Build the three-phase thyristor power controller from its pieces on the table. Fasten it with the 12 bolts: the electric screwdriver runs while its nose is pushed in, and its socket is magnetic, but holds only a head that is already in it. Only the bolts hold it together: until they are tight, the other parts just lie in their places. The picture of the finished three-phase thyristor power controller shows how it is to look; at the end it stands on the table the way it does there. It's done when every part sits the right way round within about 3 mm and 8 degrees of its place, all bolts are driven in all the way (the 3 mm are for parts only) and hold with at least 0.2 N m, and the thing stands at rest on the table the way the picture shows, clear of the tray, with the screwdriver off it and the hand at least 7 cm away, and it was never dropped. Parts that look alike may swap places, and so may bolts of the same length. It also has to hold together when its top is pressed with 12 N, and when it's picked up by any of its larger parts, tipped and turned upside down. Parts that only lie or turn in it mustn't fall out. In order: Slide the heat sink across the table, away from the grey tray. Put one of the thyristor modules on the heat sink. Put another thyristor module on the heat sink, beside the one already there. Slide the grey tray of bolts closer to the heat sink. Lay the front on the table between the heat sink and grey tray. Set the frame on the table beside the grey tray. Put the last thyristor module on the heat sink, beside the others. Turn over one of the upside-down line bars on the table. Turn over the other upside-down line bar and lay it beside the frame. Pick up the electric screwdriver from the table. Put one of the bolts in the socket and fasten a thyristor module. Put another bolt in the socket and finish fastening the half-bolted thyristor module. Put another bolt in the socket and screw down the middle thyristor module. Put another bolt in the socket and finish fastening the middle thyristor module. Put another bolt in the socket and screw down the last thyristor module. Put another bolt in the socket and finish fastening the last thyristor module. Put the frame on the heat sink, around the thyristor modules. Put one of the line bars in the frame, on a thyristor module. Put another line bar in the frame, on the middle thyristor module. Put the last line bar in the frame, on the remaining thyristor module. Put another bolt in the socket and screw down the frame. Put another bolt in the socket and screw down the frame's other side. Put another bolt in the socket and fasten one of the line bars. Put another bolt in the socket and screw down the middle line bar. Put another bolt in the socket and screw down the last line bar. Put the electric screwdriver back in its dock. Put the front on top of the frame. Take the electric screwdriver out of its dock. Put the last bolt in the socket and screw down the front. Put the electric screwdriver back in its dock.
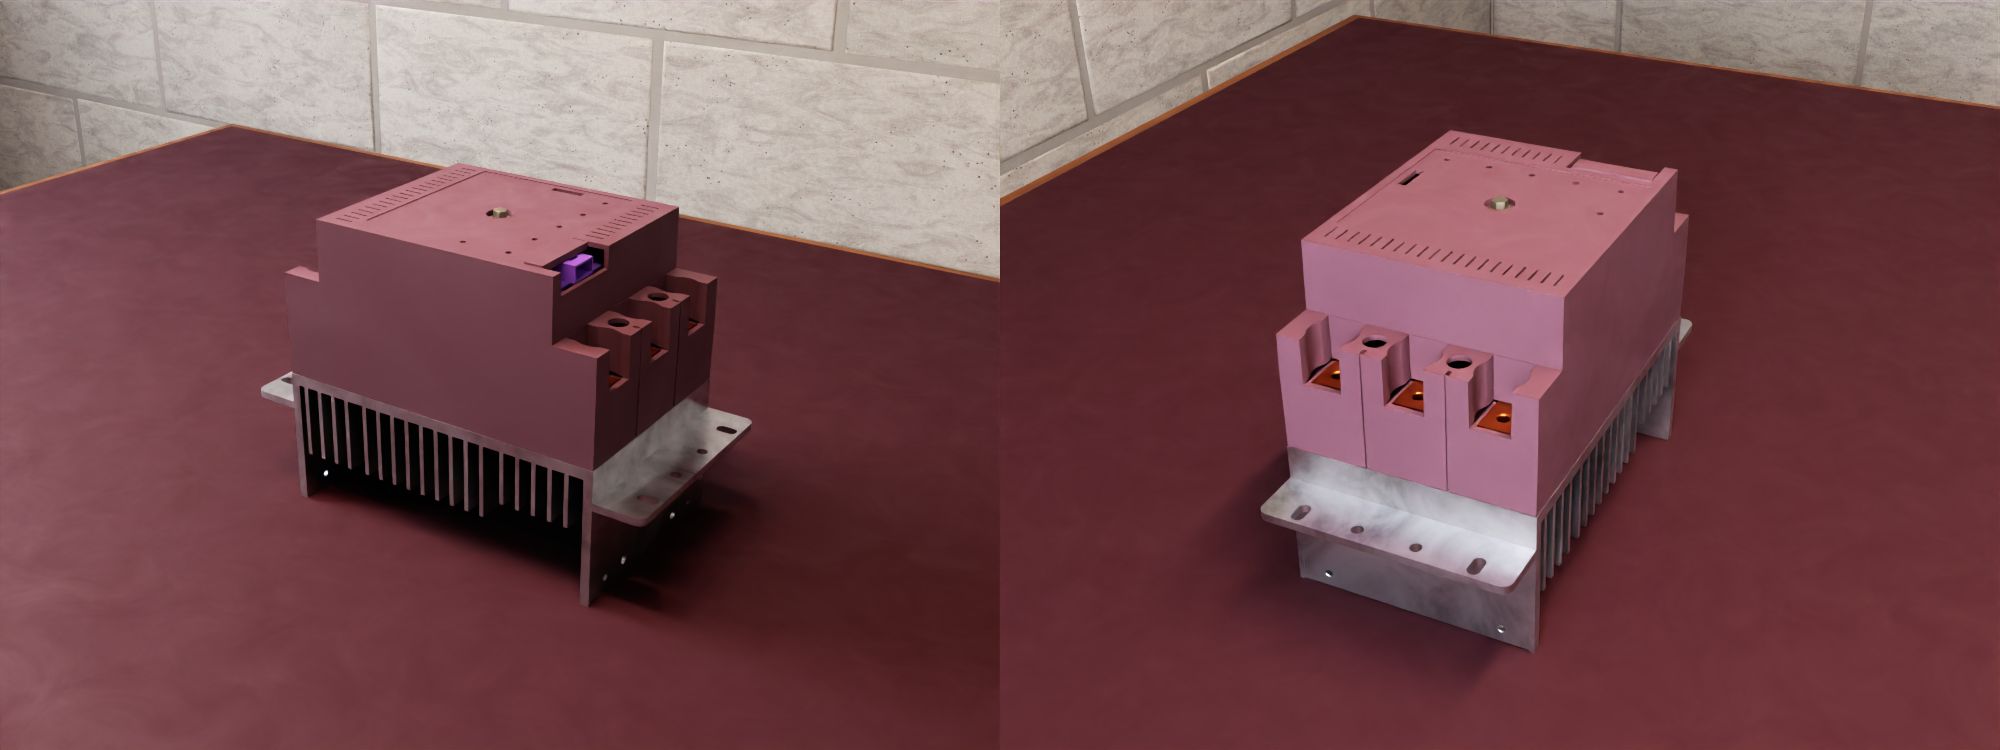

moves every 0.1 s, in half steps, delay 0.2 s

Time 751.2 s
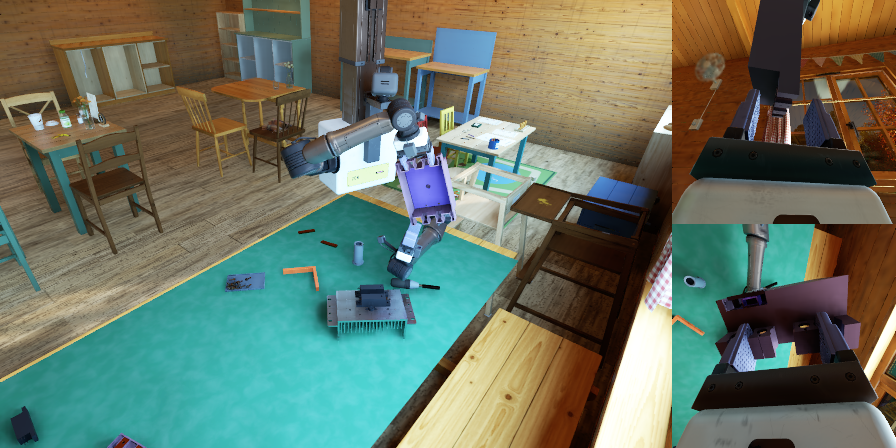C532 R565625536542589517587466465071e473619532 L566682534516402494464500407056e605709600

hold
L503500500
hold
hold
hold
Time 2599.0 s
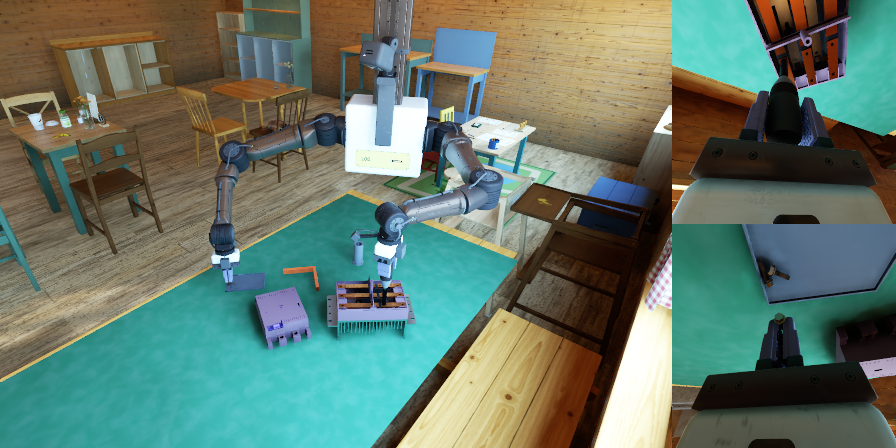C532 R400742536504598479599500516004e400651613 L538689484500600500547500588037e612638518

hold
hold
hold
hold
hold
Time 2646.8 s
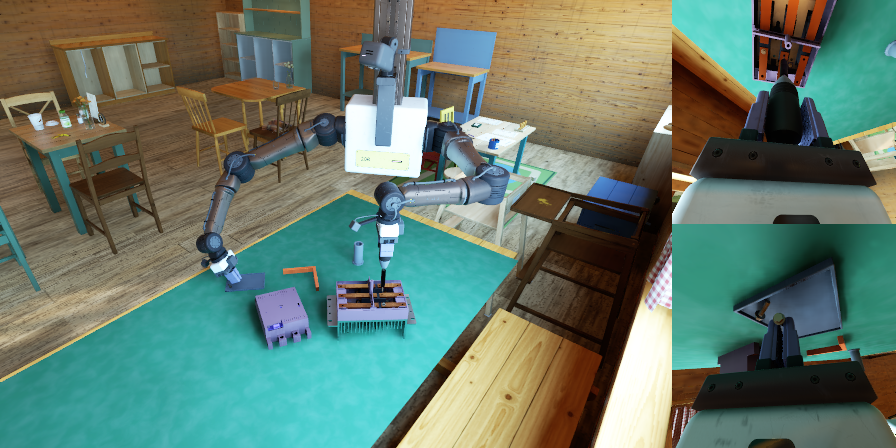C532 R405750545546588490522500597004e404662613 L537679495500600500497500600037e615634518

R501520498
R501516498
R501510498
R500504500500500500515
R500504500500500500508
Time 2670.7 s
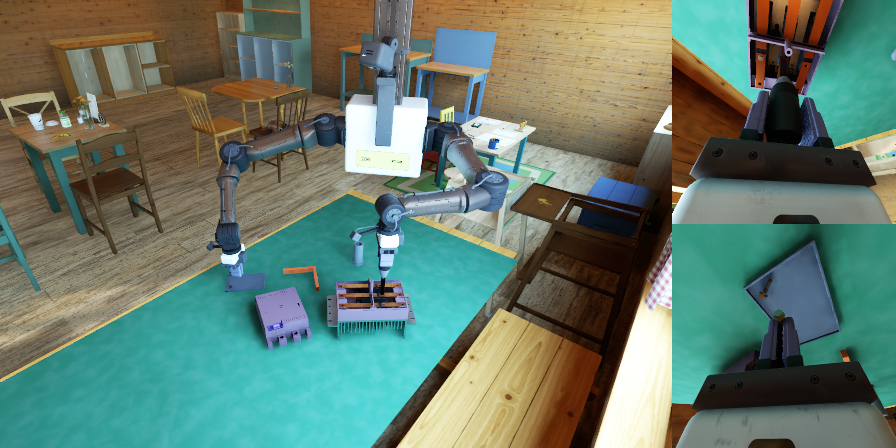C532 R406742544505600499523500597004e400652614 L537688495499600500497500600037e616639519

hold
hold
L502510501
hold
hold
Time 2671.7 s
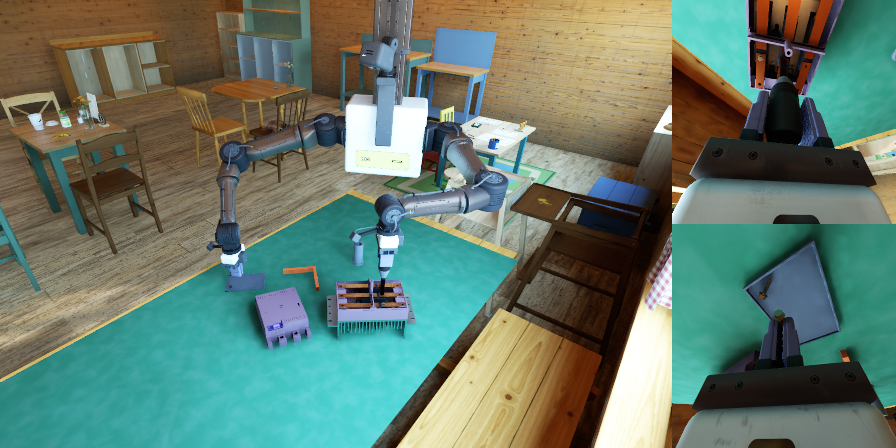C532 R406742544505600499523500597004e400652614 L537689495499600501497499600037e616639519

hold
hold
hold
hold
L500510500
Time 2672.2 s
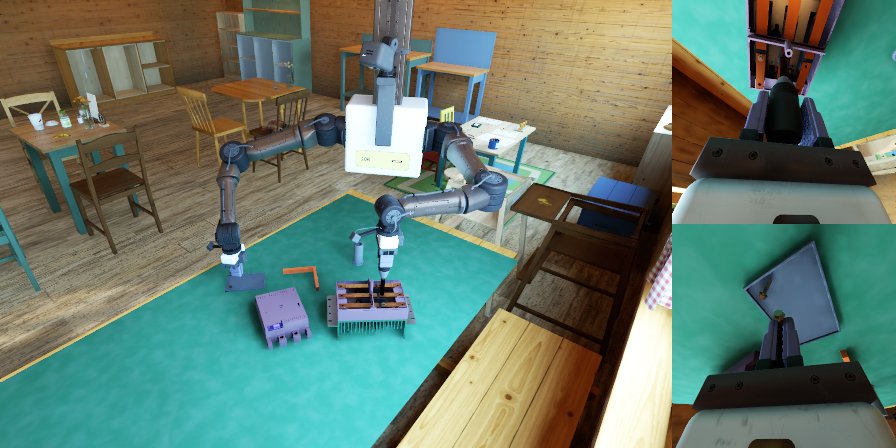C532 R406742544505600499523500597004e400652614 L537689495499600501497499600037e616640519

L500508500
hold
hold
hold
hold
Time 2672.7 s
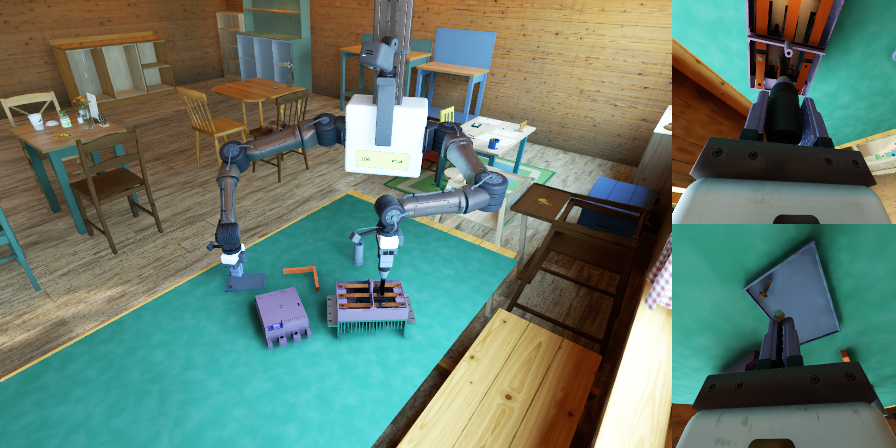C532 R406742544505600499523500597004e400652614 L537689495500600501497499600037e616640519

hold
hold
hold
hold
hold
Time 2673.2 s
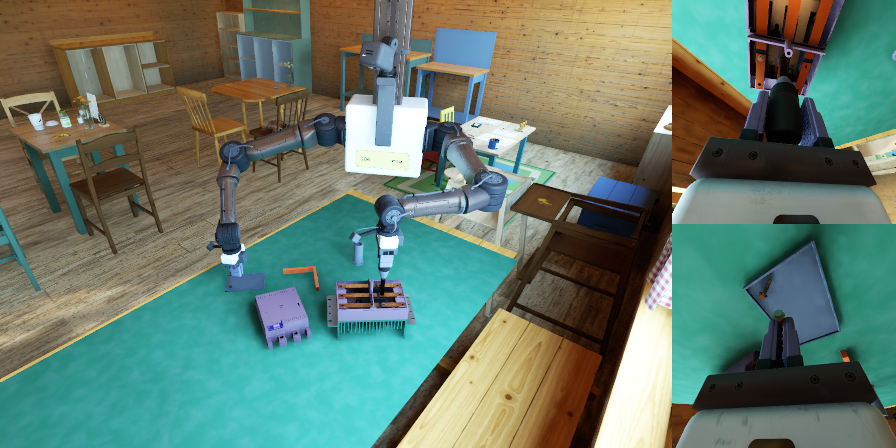C532 R406742544505600499523500597004e400652614 L537689495500600501497499600037e616640519

hold
hold
hold
hold
hold
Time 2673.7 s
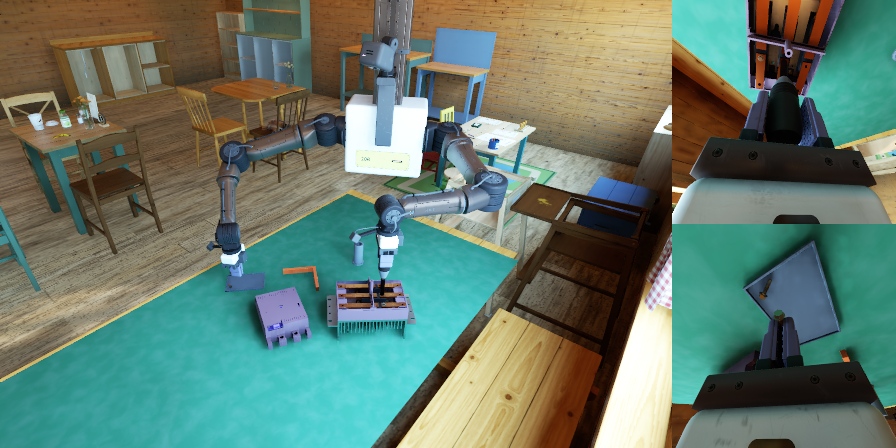C532 R406742544505600499523500597004e400652614 L537689495500600501497499600037e616640519

hold
hold
hold
hold
hold
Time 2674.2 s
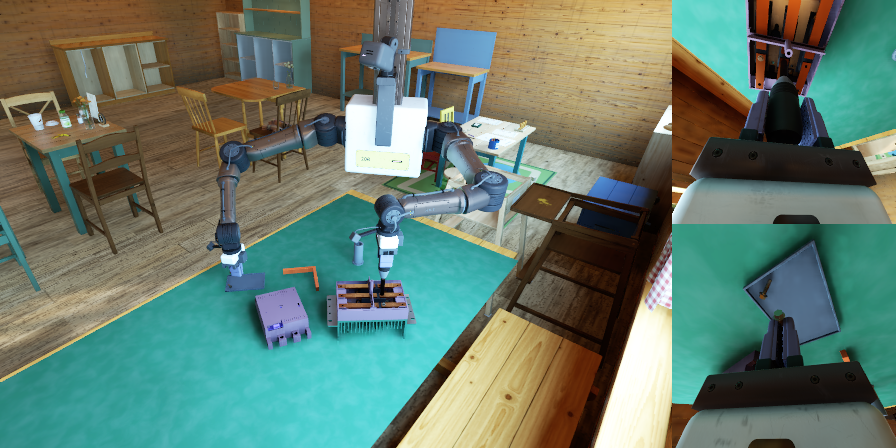C532 R406742544505600499523500597004e400652614 L537689495500600501497499600037e616640519

hold
hold
hold
hold
hold
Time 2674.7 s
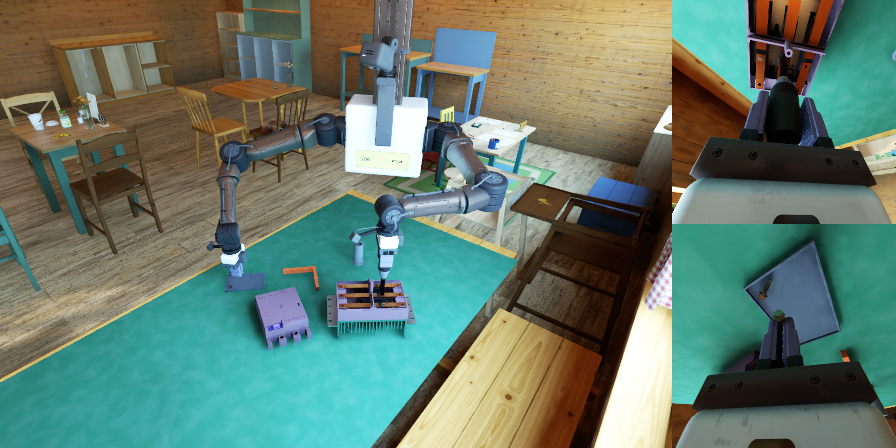C532 R406742544505600499523500597004e400652614 L537689495500600501497499600037e616640519

hold
hold
hold
hold
hold
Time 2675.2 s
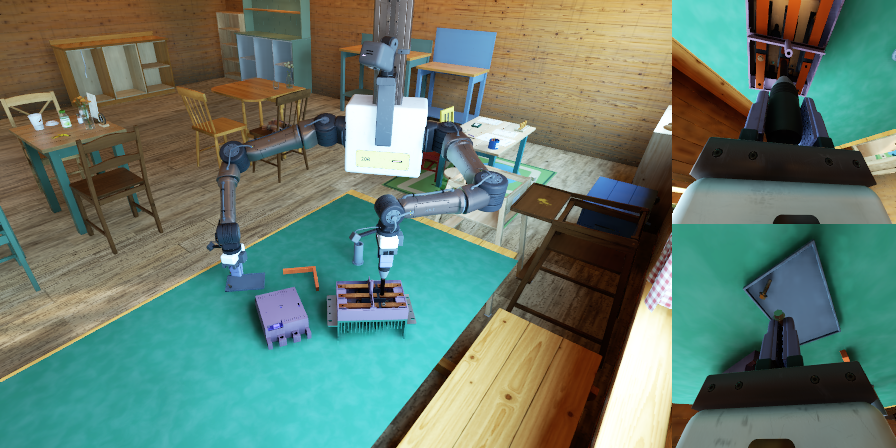C532 R406742544505600499523500597004e400652614 L537689495500600501497499600037e616640519

hold
hold
hold
hold
hold
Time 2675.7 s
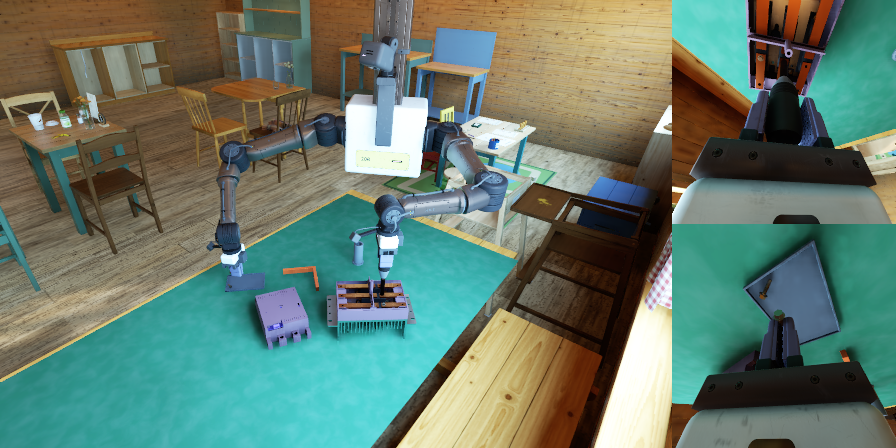C532 R406742544505600499523500597004e400652614 L537689495500600501497499600037e616640519

hold
hold
hold
hold
hold
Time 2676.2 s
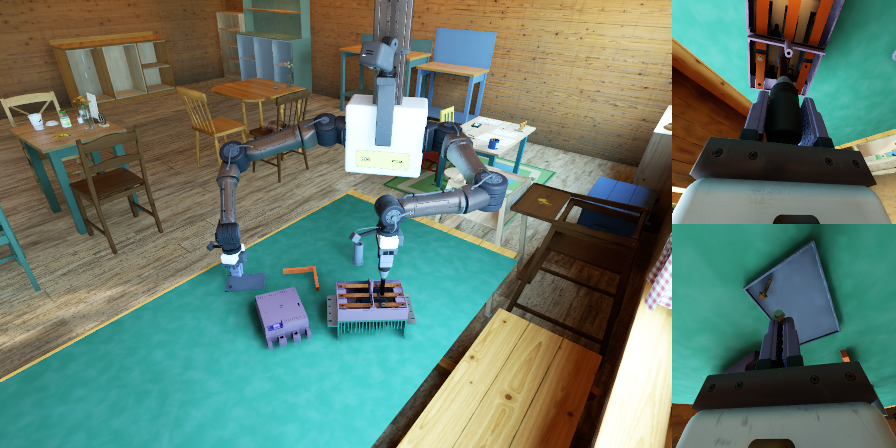C532 R406742544505600499523500597004e400652614 L537689495500600501497499600037e616640519

hold
hold
hold
hold
hold
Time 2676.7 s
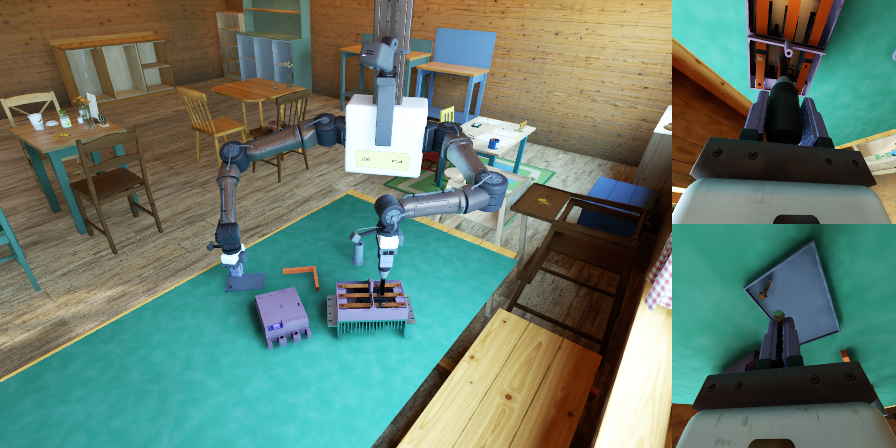C532 R406742544505600499523500597004e400652614 L537689495500600501497499600037e616640519

hold
hold
hold
hold
hold
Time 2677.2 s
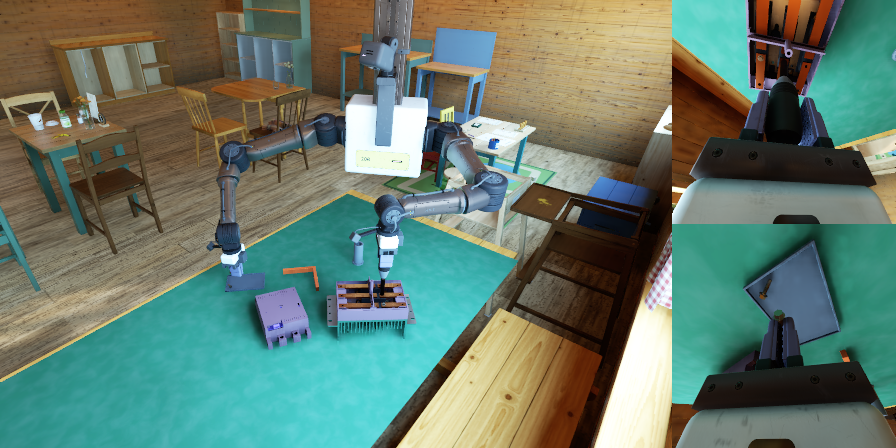C532 R406742544505600499523500597004e400652614 L537689495499600501497499600037e616640519

hold
hold
R502500501503510500500 L502494501
R502502501504524498500 L500476500
R505502504505540497500 L500444500
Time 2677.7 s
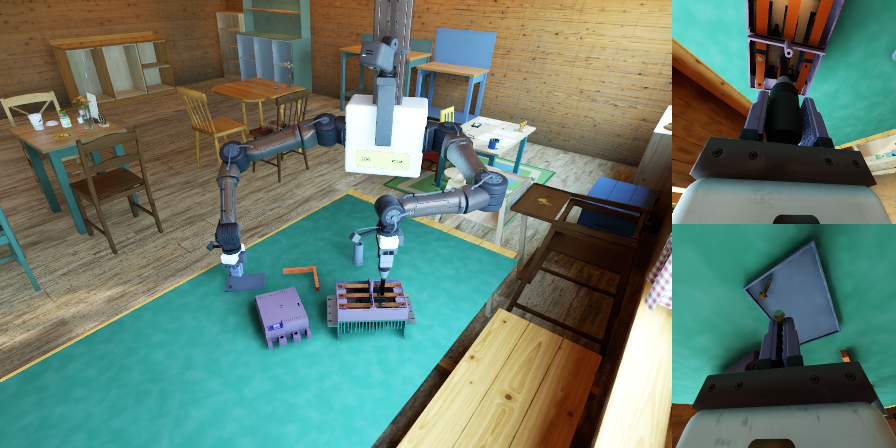C532 R406742544505600499523500597004e400652614 L537689495499600501497499600037e616640519

R506502502507552495500 L496408499
R507500501508556496500 L480396499497498503500
R507500501508556496500 L459408505495498509500e477452496
R507500504511558496500 L432438519493498518500
R507502504511558496500 L413470529490498525500
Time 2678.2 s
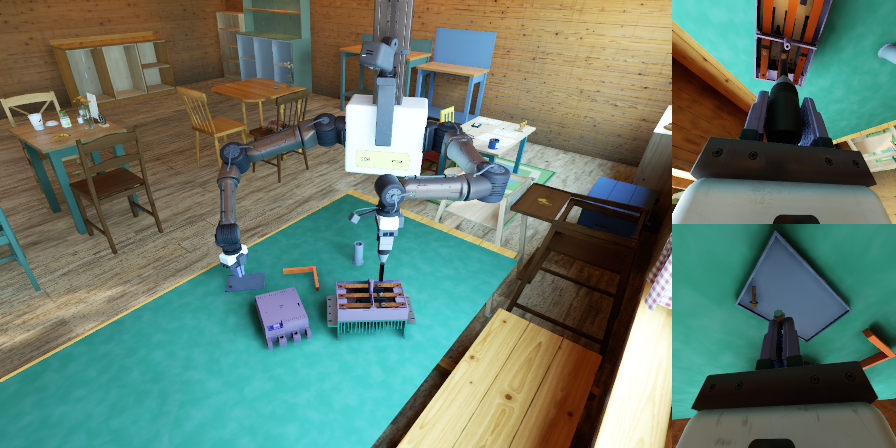C532 R408743545509600502560493580004e401653613 L535671495497600499496501600037e615632518

R510504503510556498500 L404502540490498531500
R509498502510556498500 L402514546493498533500e464528499
R509498502511556499500 L404528553496498533500
R507500501513556497500e499500494 L408534554496498533500
R508500499513558497500 L412540559498498534500
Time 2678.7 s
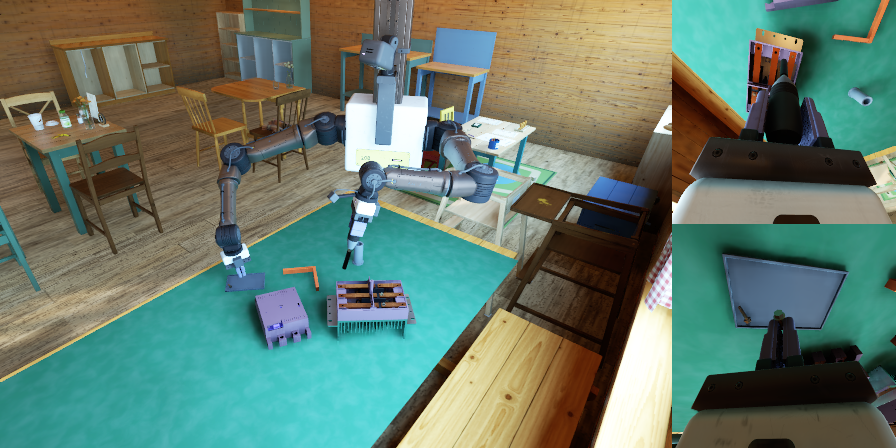C532 R410743546513599505589486543004e401653612 L514667503476597492493506600037e606632518

R508502499514556499500 L418546562500498534500
R509500502513556500500 L422550563502496533500
R509500502513556500500 L425552565502496533500
R508498499516556500500 L428556568503498534500e468572520
R508498499516556500500 L433558569503498534500
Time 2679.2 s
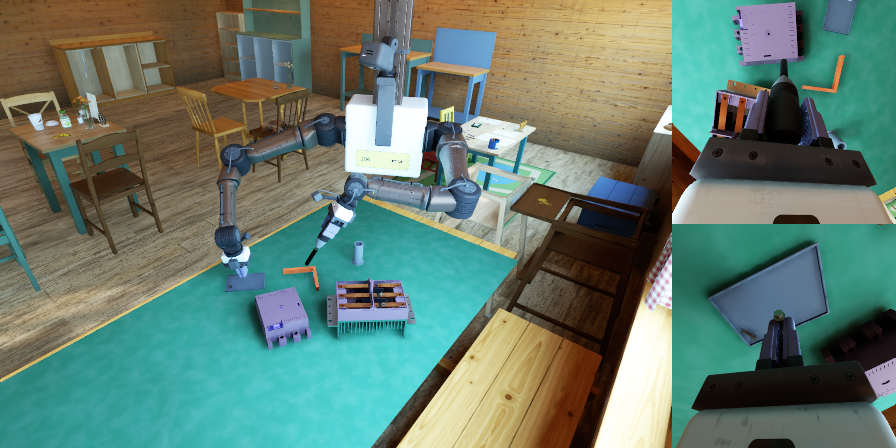C532 R412743546518598509598483486004e402654611 L490679520447584490488505599037e596646519

R510500498516556500500 L437560567504496532500
R510502500516554500500 L442564566506496531500
R507500501517554501500 L448570566506496531500
R507498501517556501500 L450574563506494531500
R508498499519556503500e502496491 L457578555507494529500
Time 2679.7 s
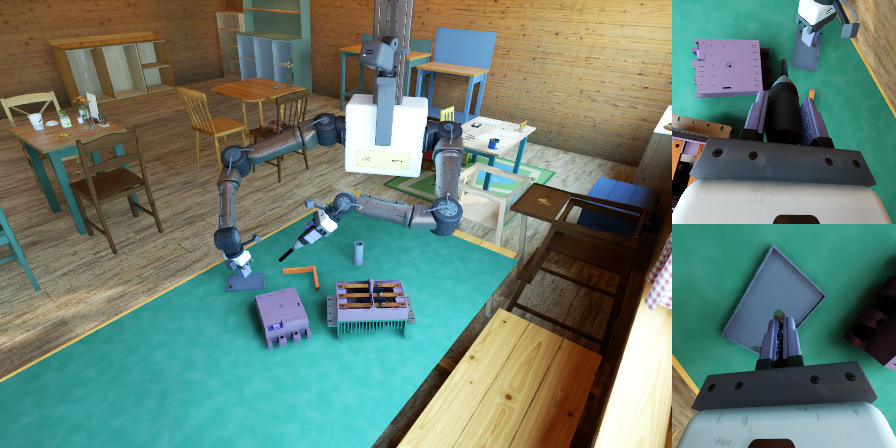C532 R414743546523596513578489438004e402655610 L473694537426566490485497599037e588667527

R508498499519554503500 L461582551505496528500
R508498496519554503500 L462576536502498520500
R508498499519552503500 L462562523501498511500
R507498498516546503500 L463542511
R503496497512534502500 L470526501500500503500
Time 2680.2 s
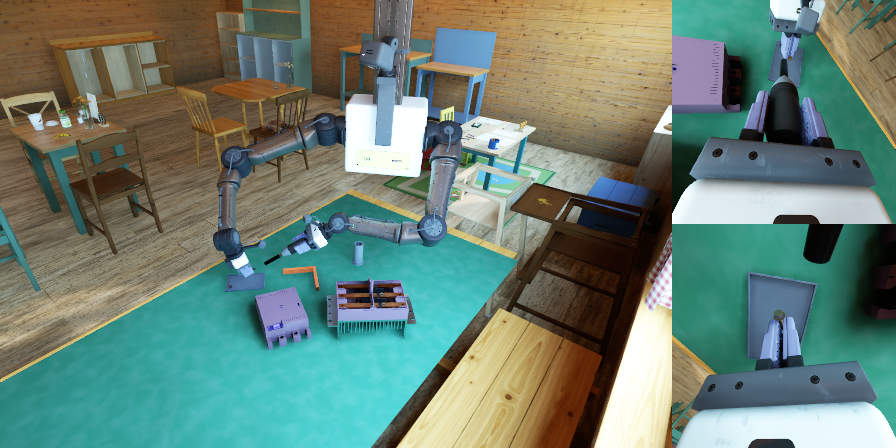C532 R416743546528595515543502410004e403655608 L463713549414550490482489598037e584692544

R503498497507520501500 L483510499
L496504499
hold
hold
hold
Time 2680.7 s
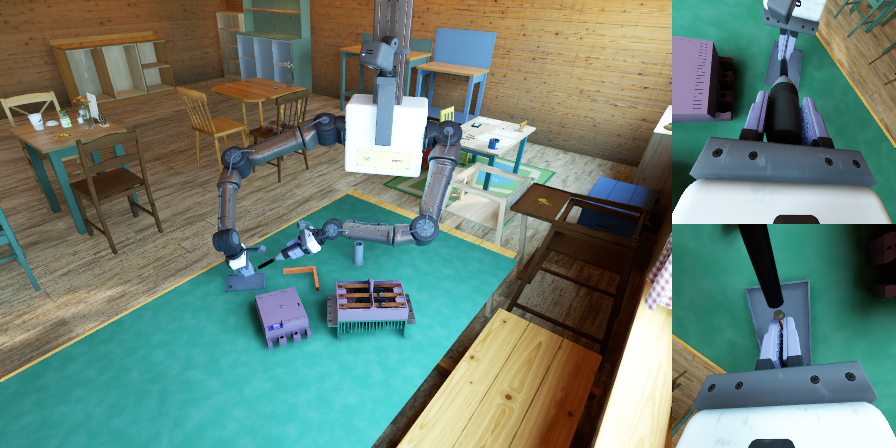C532 R417742546531594517517512402004e403655607 L456719550413548490482489598037e578695549

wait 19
R503498500500500500504
R508494499
R511490499
hold
R501496498
R500498500
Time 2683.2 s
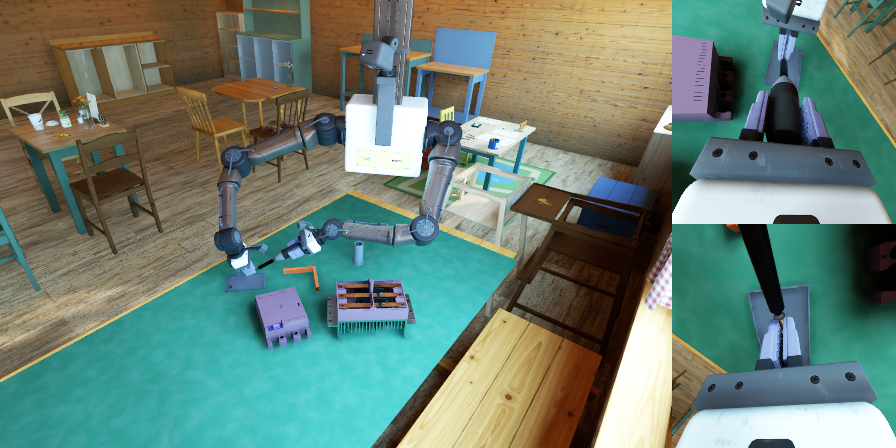C532 R419741546531594517518512402004e403655608 L457719550413548490482489598037e578695549

hold
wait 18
R503500500
R504500501
R507498501
R507496501
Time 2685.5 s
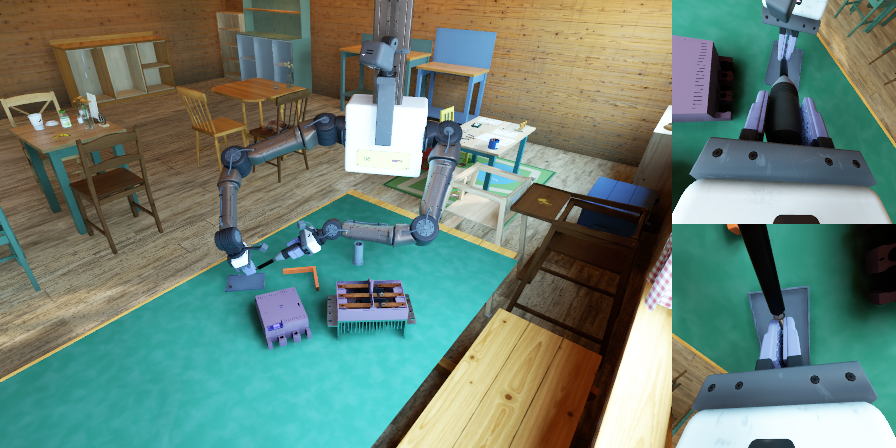C532 R419741546531594517517512402004e403654608 L456719550413548490482489598037e578695549

R508496499
R510494500
R513494500
R510494500
R508494499
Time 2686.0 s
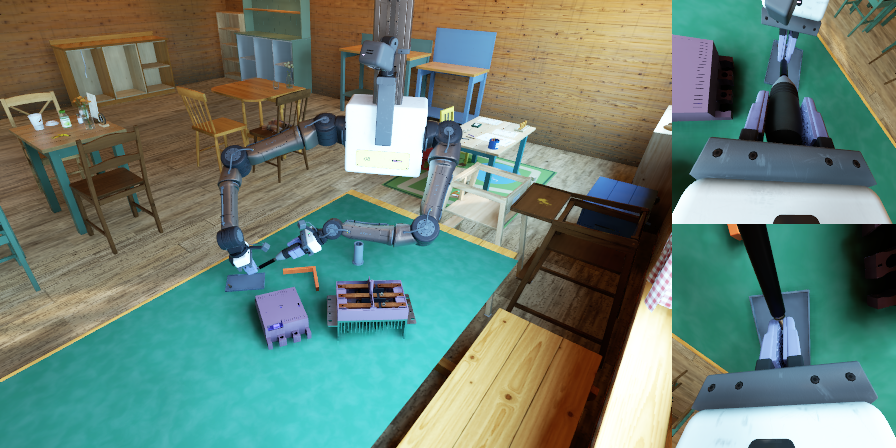C532 R421740546530594516517512402004e403654608 L457719550413548490482489598037e579695548

hold
hold
R506498499
hold
R506500499
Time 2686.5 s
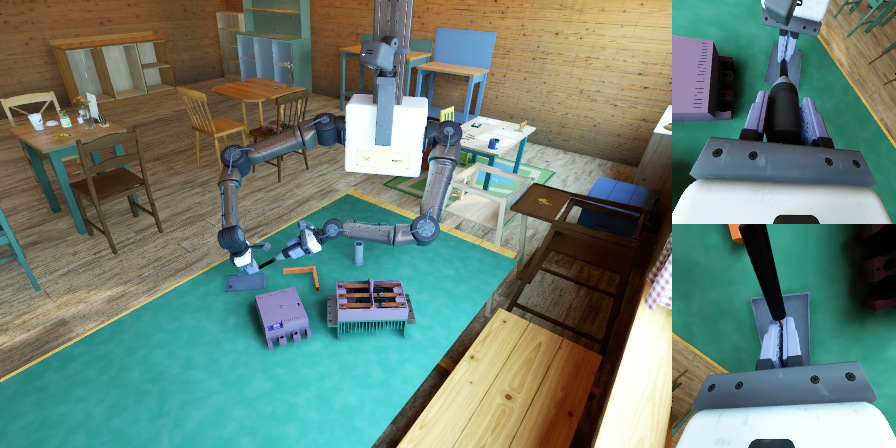C532 R421739546530594516517512402004e402654608 L457719550413548490482489598037e579695549

hold
hold
R501498498
R500500497
hold
hold
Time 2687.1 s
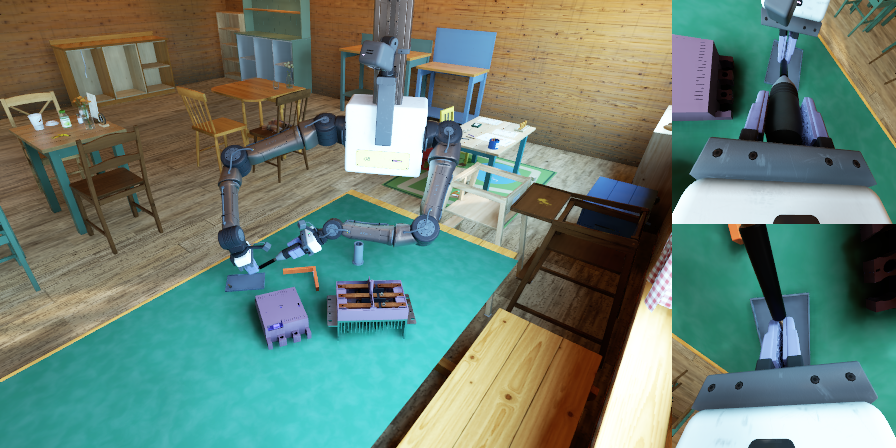C532 R422740546530594517517512402004e402654608 L457719550413548490482489598037e579695548

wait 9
R504498501
R510494500
R510492500
R508492499
hold
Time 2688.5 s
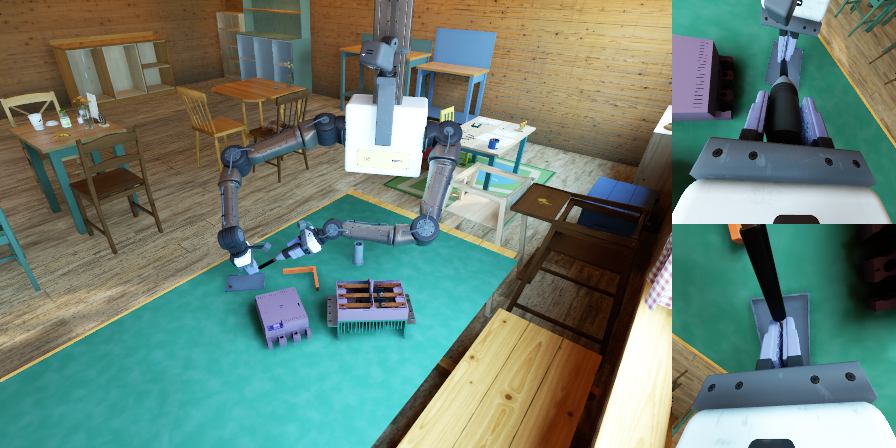C532 R422740546530594517517512402004e402654608 L457719550413548490482489598037e579695549

R506498499501500498504
hold
R507500501
hold
R504498501
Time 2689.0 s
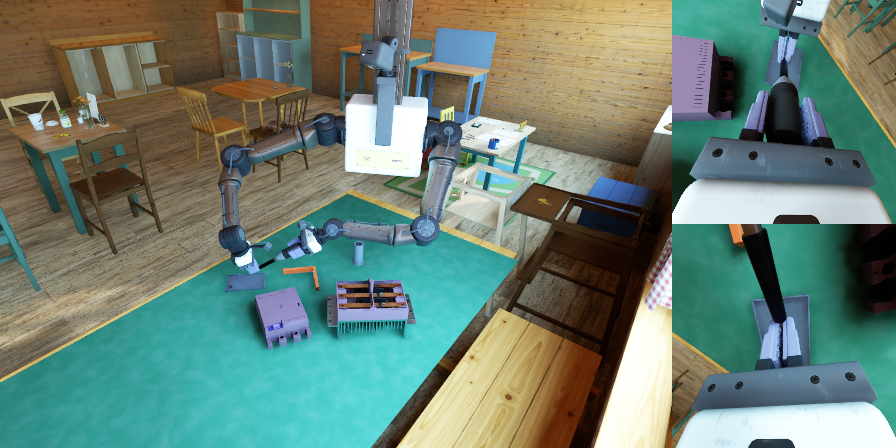C532 R422739546530594517517512402004e402654608 L457719550413548490482489598037e579695549

R503498500
R498500499
hold
hold
hold
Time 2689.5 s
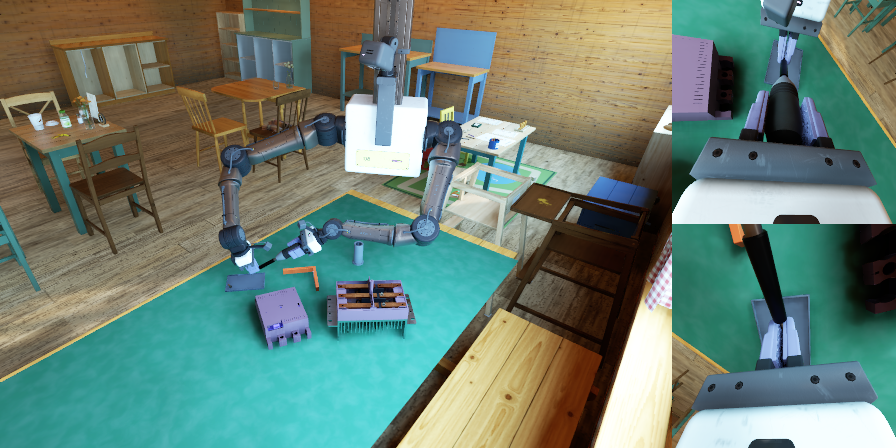C532 R422739546530594517517512402004e402654608 L457719550413548490482489598037e579695548

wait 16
R503502500500500500514
R503502500500500500508
R500500500 L497498500500500503500
R497500500 L509490502
R493504499 L524482502
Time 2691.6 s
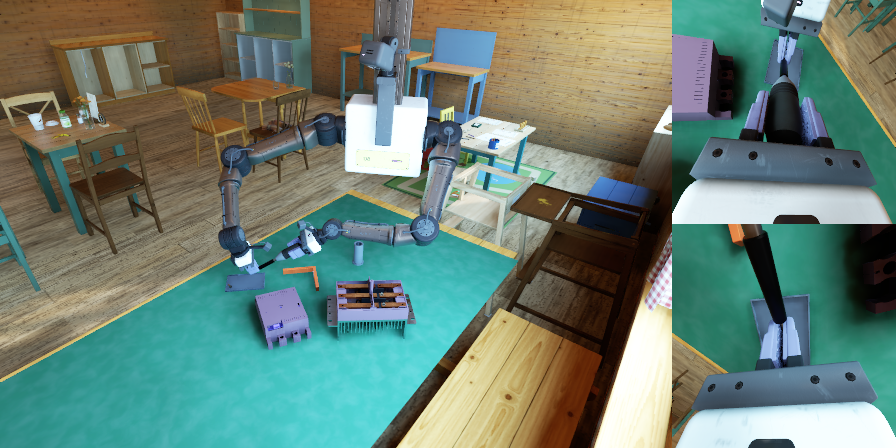C532 R422740546530594517517512402004e403654608 L457719550413548490482489598037e579695549

R493506499 L547470490504498493500e537480465
R493506499e499496494 L563460474507496482500
R490504497 L572448461508496475500
R488502495 L575444453510496472500
R490504500 L576440452513494469500
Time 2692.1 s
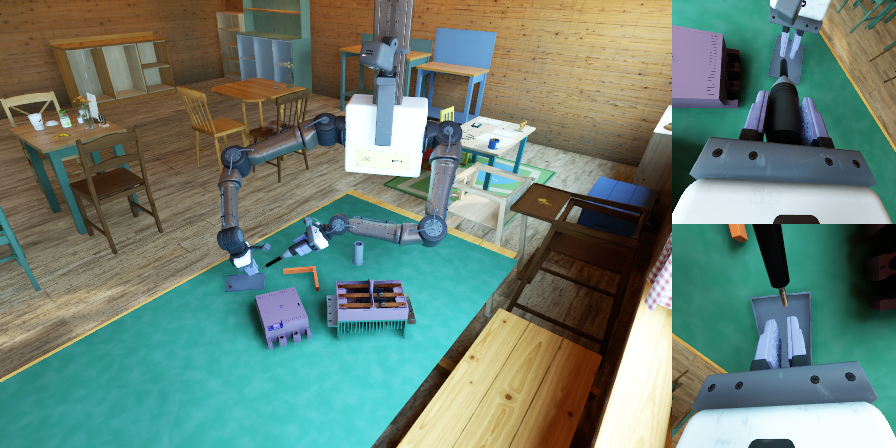C532 R421740547530594517517512402012e403654608 L464715549415551490481487597037e585691543

R492506501 L578440453511494468500
R491506498 L578438453510494469500
R493502496 L578440453510492469500
R497496500498496499500 L581442453508492468500
R502488501497494500500 L582442451508492468500e540422468
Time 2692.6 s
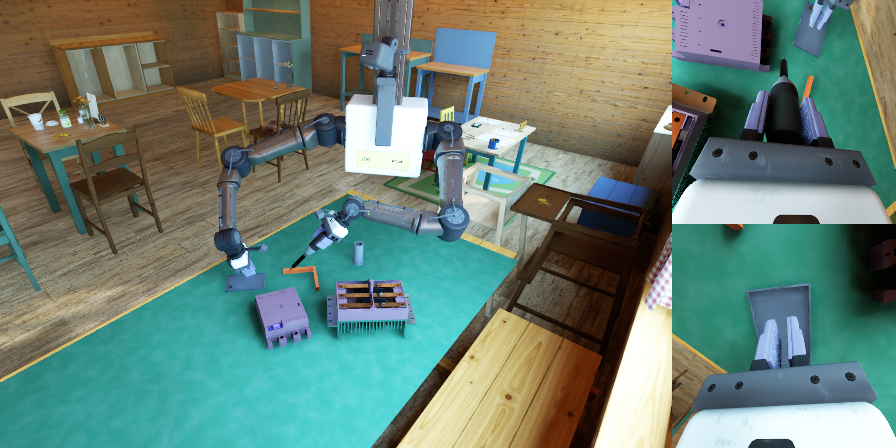C532 R418742546530594517517512402012e403654607 L486699537434575493472484595037e597673528

R507480504496492502500 L583440450508492468500
R512476502497490503500 L583438450508490468500
R510474503497490503500 L582436451508490468500
R512476502497492500500 L582436451506490468500
R512476502497492500500 L582434448506490468500
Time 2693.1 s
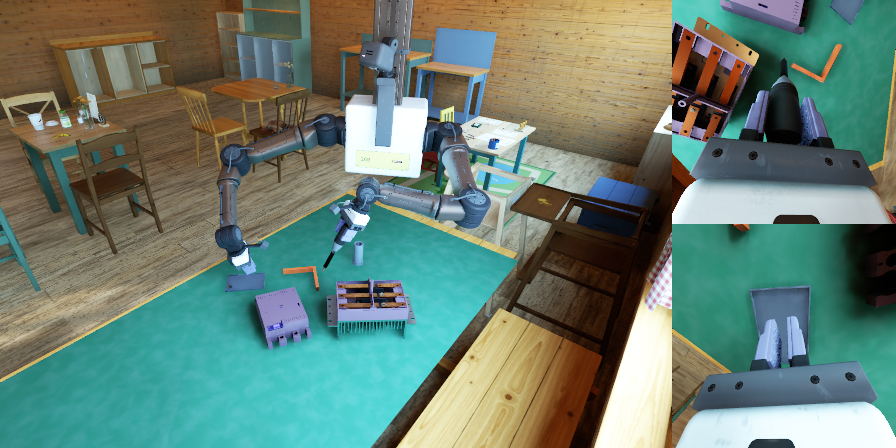C532 R419738546529594516523510403012e402653609 L507684525459591495460487591037e607654521

R513476503497490503500 L581434450506490468500
R510476503497490503500 L581436450506490468500
R510478503497490500500 L581442453506490468500
R512478502497490500500 L563476464503492474500e520462501
R513476503499492502500 L538516477502496486500
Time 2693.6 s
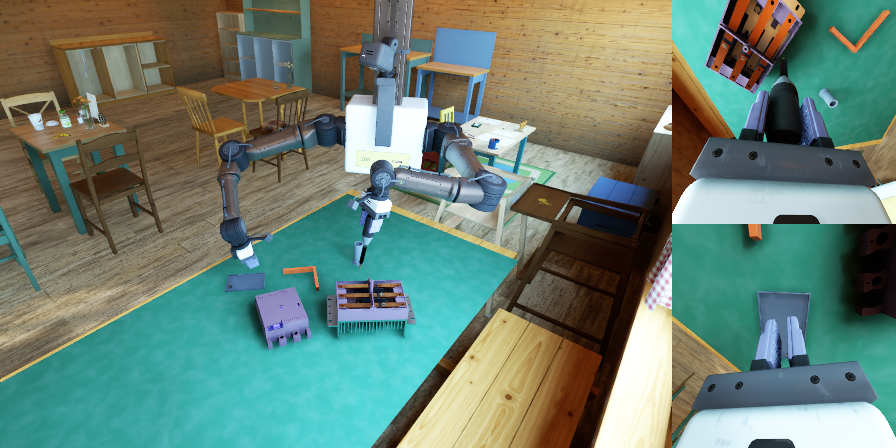C532 R422732547525595516531508405012e400650611 L528668512487599498450495587037e614638519

R512478502497492503500 L515552489501498493500
R510480503497490503500 L505566494
R510480503497492500500 L501556498
R509484502498494499500 L501538498
R504492501500496500500 L500518500
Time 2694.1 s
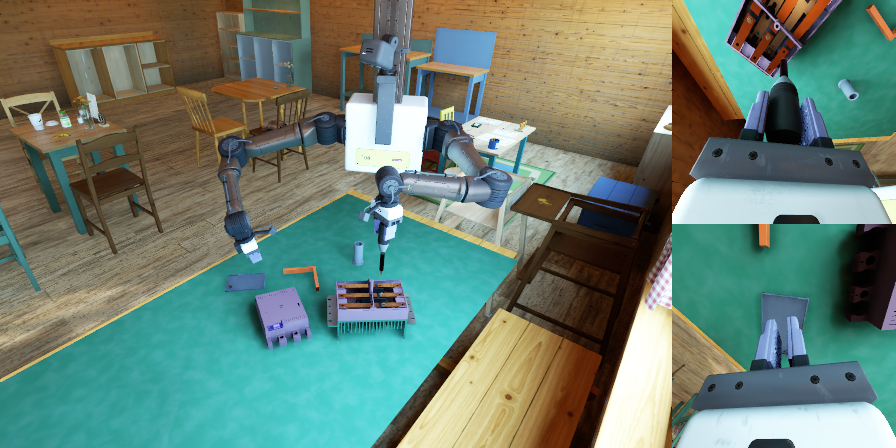C532 R425726548522596516539506408012e400646612 L537674507500600500447500585037e618638519

hold
hold
hold
hold
hold
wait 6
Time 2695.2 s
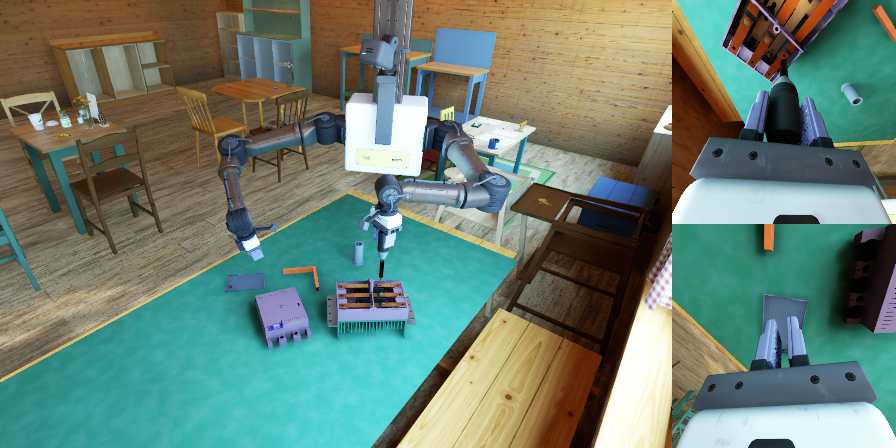C532 R426724548522596516541506409012e400645613 L537679507500600500447500585037e618641519

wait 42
L500502500
L498508499
L497514500
L497516500
L500512500
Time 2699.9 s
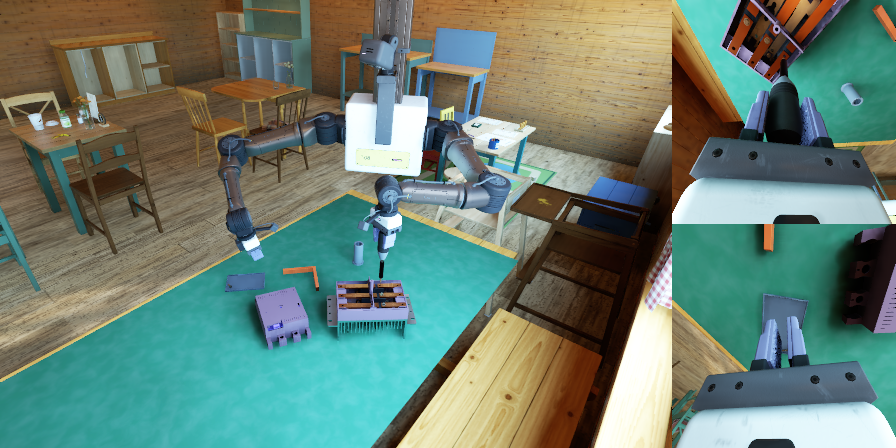C532 R426724548522596516541506409012e400645613 L537680507500600500447500585037e618641520

L500504500
hold
hold
hold
hold
hold
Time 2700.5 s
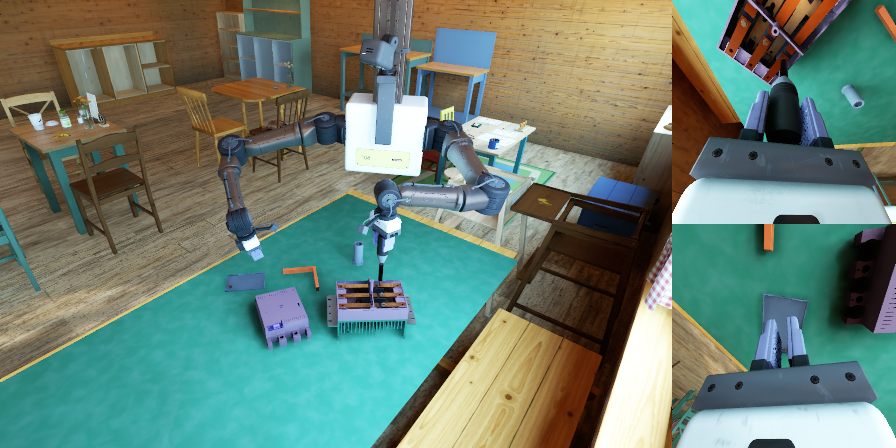C532 R426724548522596516541506409012e400645613 L537683507499600500447500585037e618643520

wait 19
L500500497
L500502497499502502500
L500504500
L499506502
L499510502
L500512500
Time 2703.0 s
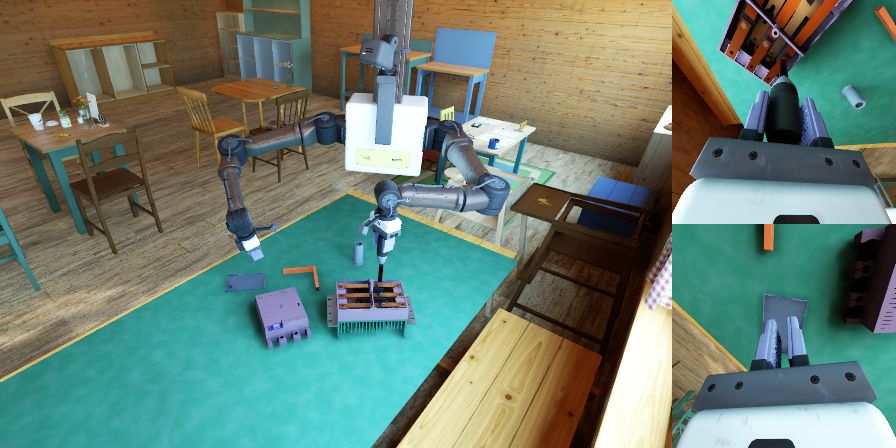C532 R426724548522596516541506409012e400645613 L537683506499600499447500585037e618643520

hold
hold
L500508503
hold
L500508503501500498500
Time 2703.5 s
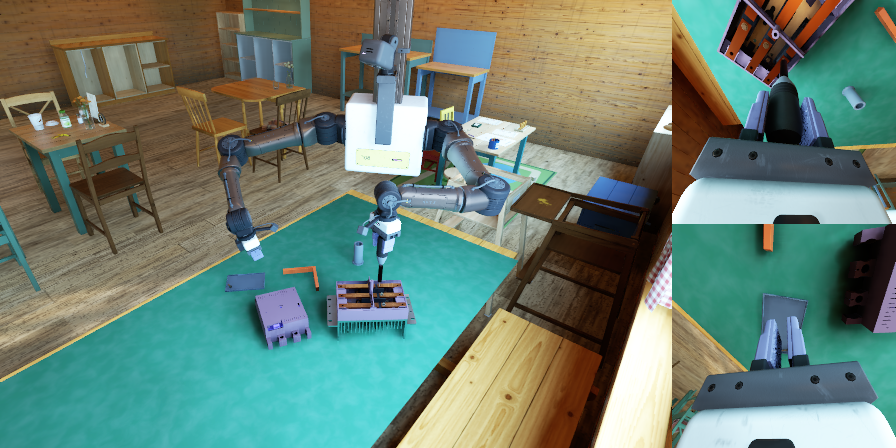C532 R426724548522596516541506409012e400645613 L536684506499600499447500585037e618644520

L502502501
L503492503
L503490503
hold
hold
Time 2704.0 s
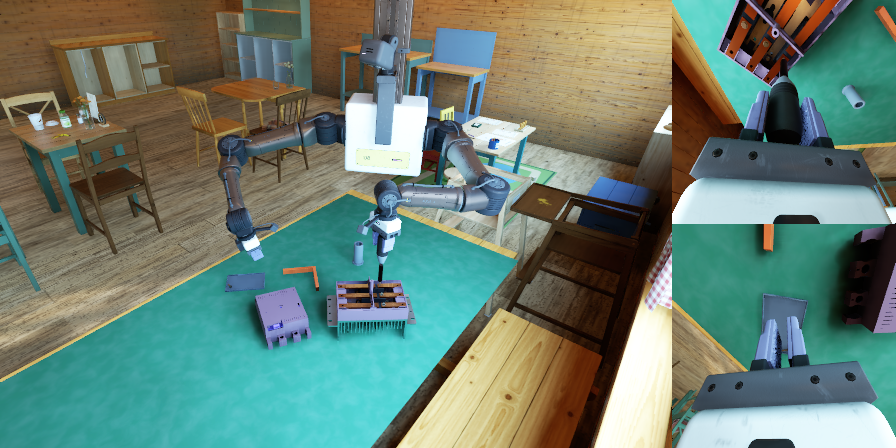C532 R426724548522596516541506409012e400646613 L537683507499600500447500585037e618643520

hold
hold
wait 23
L501500498
L501502498
L500504500
